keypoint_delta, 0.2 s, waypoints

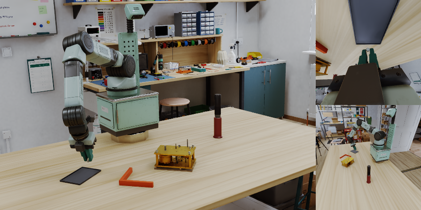R -305 558 1505, 9 89 44, -98 1 19, 11. Camera 624, -1 23 97, 100 4 0

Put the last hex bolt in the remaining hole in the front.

R551482529468516469488516455
